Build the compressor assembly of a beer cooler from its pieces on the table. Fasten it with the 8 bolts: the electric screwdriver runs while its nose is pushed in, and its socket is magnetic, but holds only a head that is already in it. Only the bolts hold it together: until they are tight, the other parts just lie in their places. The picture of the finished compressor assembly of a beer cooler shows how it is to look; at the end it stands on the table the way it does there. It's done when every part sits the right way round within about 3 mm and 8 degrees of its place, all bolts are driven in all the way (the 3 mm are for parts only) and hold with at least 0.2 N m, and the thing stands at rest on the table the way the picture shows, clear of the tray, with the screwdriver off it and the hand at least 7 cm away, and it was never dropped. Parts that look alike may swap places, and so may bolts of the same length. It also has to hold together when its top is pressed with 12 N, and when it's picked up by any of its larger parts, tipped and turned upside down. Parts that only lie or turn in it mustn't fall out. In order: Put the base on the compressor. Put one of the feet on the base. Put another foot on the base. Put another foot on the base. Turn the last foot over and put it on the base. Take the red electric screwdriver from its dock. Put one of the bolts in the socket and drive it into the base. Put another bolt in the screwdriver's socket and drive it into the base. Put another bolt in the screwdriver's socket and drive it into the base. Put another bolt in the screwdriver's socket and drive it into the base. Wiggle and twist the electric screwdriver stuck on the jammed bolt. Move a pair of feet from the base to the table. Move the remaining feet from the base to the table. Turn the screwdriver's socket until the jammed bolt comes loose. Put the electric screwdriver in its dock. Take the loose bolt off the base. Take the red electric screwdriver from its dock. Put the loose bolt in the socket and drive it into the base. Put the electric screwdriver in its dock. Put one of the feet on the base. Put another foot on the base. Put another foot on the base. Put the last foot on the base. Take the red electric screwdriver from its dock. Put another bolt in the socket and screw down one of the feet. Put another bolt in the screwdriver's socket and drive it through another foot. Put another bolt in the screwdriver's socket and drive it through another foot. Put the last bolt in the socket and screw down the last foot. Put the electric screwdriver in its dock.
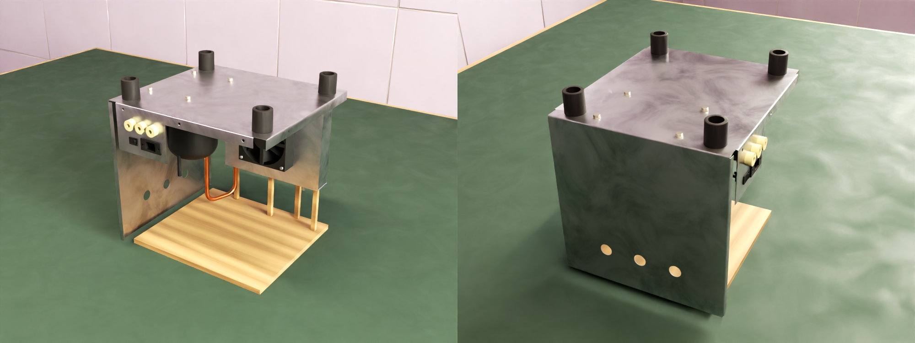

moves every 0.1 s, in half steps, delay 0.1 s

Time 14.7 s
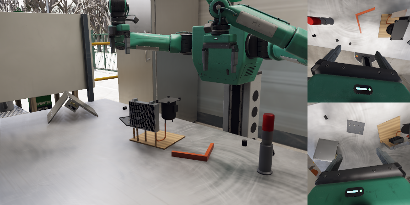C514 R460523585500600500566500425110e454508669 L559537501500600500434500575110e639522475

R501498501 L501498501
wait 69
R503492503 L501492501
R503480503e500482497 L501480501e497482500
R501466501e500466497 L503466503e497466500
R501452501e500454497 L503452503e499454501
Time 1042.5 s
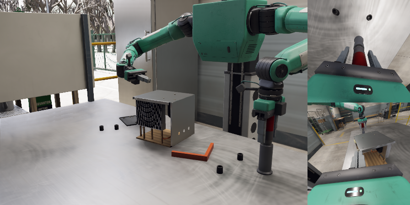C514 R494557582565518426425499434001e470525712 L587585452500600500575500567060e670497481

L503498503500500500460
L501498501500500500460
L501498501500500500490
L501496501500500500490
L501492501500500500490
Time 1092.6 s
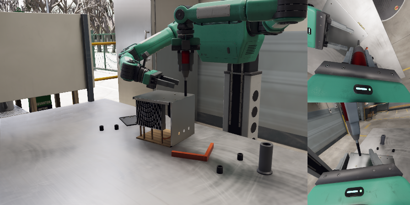C514 R523554535592524469468500405064e466533644 L532540532500600501600500492034e609483479

hold
hold
L501496501
hold
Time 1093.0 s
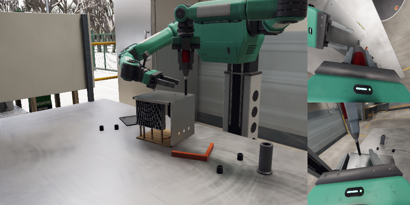C514 R524554535592524469468500405064e466533644 L533538532500600500600500492034e609483479

hold
L501494501
L501490501
L501482501
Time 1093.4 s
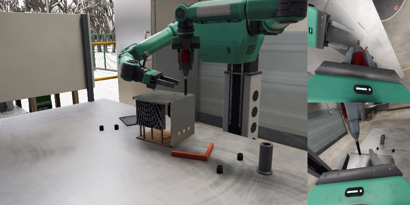C514 R524554535592524469468500405064e466533644 L533538532500600500600500492034e609482479

L503474503
L503468503
L501472501
L501480501
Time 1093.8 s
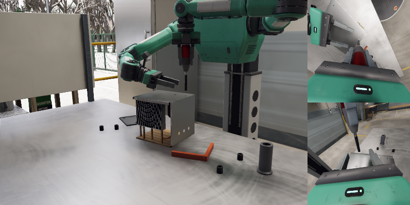C514 R524554535592524469468500405064e466533644 L533532532500600500600500492034e609480480

L500488503
hold
hold
hold
hold
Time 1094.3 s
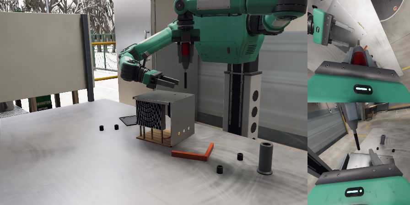C514 R524554535592524469468500405064e466533644 L532531532500600500600500492034e609479480

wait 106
R497496503 L503496500
R493494504 L506492497
R485488508 L509490489500502500500
R475482511 L517492477500504500500
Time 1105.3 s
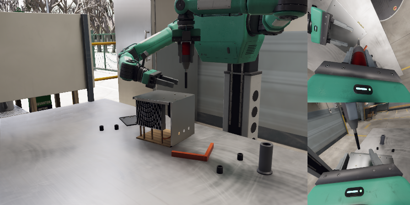C514 R522553535592524469468500405064e465532645 L533531531500600500600500492034e611479479

R467476514 L529496461500508500500
R464476514 L543500443500510500500
R461480516501500504500 L554506428500510500500
R459488518504500510500 L557512420500512500500
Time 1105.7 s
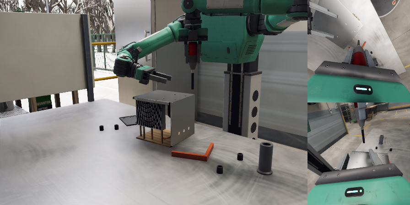C514 R512548539591526469468500405064e463529648 L543532516500600501599500484034e624481476

R453494523505500517500 L561516416499514501500e591512494
R445502528507500523500 L560516417499514501500
R437508535510500529500 L560514417499514499500
R430510539511500533500 L559516415499514499500
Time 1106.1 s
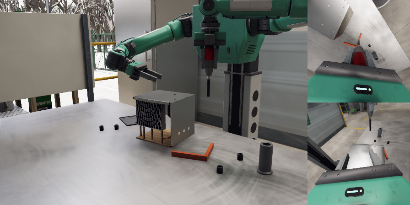C514 R501549543586542471468500405064e459521653 L554535500500600501597500475034e644485476

R428508540512498535474 L558516415500512500500
R427506538512500535500e484446515 L561514416500512500500
R431512537511500536500 L561512416499514499500
R437522535511500536500 L561514416497514500500
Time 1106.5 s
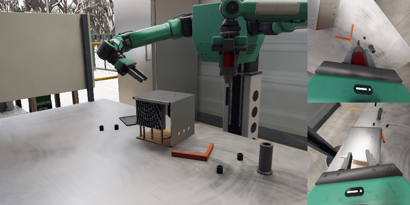C514 R486551551572564475468500405038e456510658 L567540481500600501594500465034e660488478

R440536532512500535500 L561514416499514501500
R447550528511500533500 L560512417500514500500e546502515
R450562526511500533500 L557514420499512499500
R453568523512500535500 L549520429497510500500
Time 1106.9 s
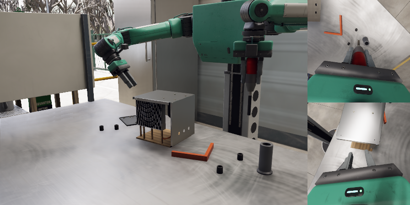C514 R474562557554582482468500405038e455506660 L580544462500600501590500456034e671489482

R458570522511500536500e499488487 L540528446499510501500
R459572523511500536500 L528534462500508500500
R456572523511500536500 L517536477
R458572522512500535500 L505532493
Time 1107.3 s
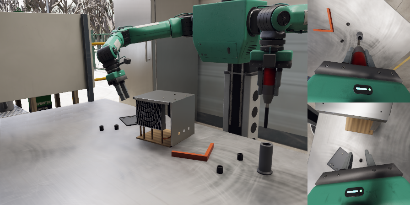C514 R463580562527596491468500405038e455505658 L587553452500600501587500451034e675491483

R459572523512500535500 L501526501
R463572522510500532500 L501518504
R468570521508500527500 L501510504
R474568516506500522500
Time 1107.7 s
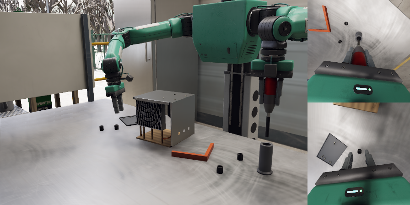C514 R456594566508600498468500405038e455507655 L587557452500600500587500451034e675492483

R482564510505500514500 L500496503
R490558509502500509500
R497546505
R501534504
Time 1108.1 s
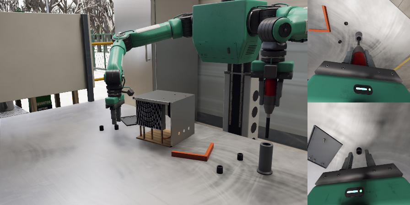C514 R454607567501600500469500405038e457513652 L587557452500600500587500451034e675492483

R500522503
R501512501
R501504501
hold
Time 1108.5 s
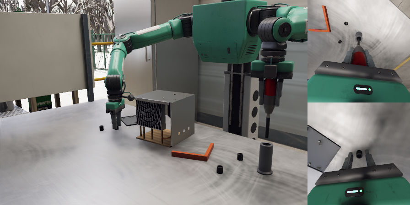C514 R454610567500600500469500405038e458515651 L587557452500600500587500451034e675492483

hold
R500498503
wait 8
L501500504
L501506504
L503520506
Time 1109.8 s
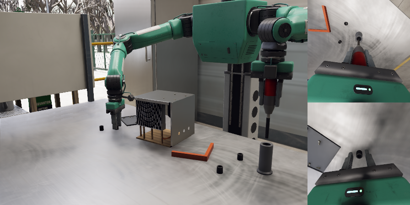C514 R454610567500600500469500405038e458515651 L587558452500600500587500451034e675492483

L501532507
L503546506
L501552504
L501558504
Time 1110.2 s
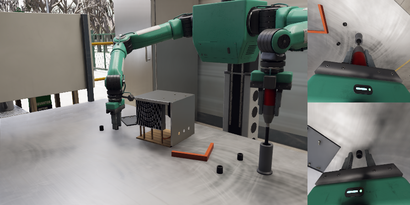C514 R454610567500600500469500405038e458515651 L587568453500600500587500451034e674495483

L501560501e483510493
Re500496492 L503552500
L501540501
L501532504
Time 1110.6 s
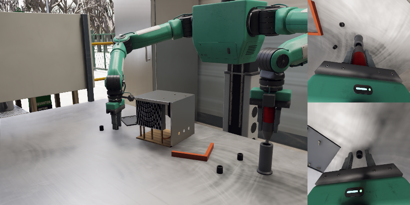C514 R453610567500600499469500405038e457513651 L587580453500600500587500451034e672496482

L501524504
L501514504
L500504503
L501500504
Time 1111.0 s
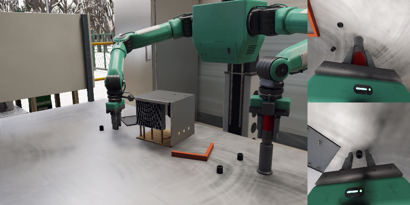C514 R454610567500600500469500405038e458514651 L587585453500600500587500451034e671498482

hold
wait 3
L501498504501500499526
hold
hold
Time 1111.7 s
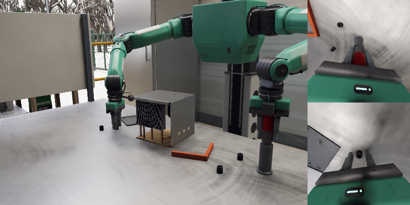C514 R454610567500600500469500405038e458514651 L587585453500600501587500451056e671498482

hold
hold
L500492503
L500484503
L501468501
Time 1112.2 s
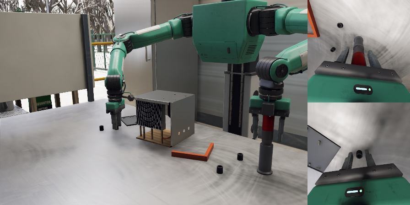C514 R454610567500600500469500405038e458514651 L587584453500600501587500451060e671498482

L503454503
L501440504
L501432504
L500428503
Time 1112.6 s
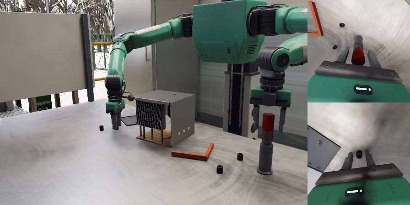C514 R454610567500600500469500405038e458514651 L588574453500600501587500451060e674495483

L500430503
L497438503
L499450501
L499466501
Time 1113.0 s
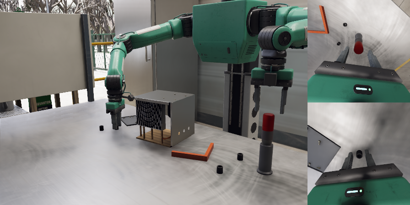C514 R454610567500600500469500405038e458514651 L587560453500600501587500451060e675492483

L500478503
L501488504
hold
hold
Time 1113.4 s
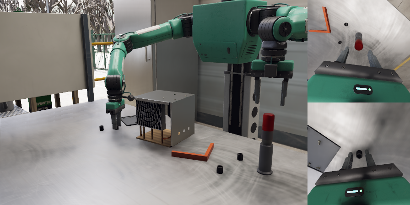C514 R454610567500600500469500405038e458514651 L587556453500600501587500451060e675492483

hold
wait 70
R499498501501500501500
R497498500501500501462
R497498500
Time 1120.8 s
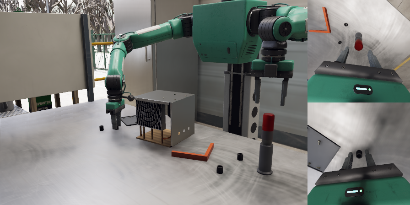C514 R453610566500600500469500405036e458514650 L587556453500600501587500451060e675492483

hold
hold
R500496503 L498498504
R500490503 L497498508500496500500
R500484503 L494498514500492500500
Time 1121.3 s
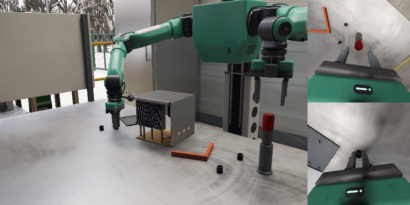C514 R453610566500600500469500405018e458513650 L587556453500600501588500452060e675492483

R500478503 L490498519499486501500
R501474501 L487498528499478501500
R504468499499498499500 L483498534500472500500
R507460493499494499500 L479498540500468500500
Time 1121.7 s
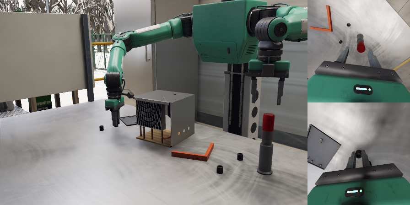C514 R453605566500600500469500405018e457511651 L585557458500600500593500464060e674492483

R515450487500490500500 L478498544500464500500
R525440480500486500500 L478498544500464500500
R534424472500482500500 L478498541500464500500e476494492
R539416468500480500500 L479498540500464500478
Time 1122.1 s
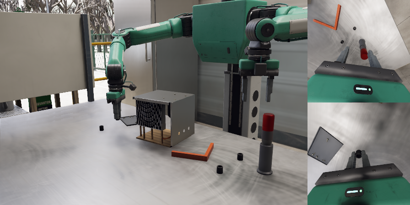C514 R457594562500600500477500403018e456504649 L580557466500600500599500489060e671492482

R539408462500478500500 L482502537500464500500
R540412461501476499500 L484510530500466500500
R539408460500476500500 L486518523500466500500
R543412461500478500500 L491526516500466500500
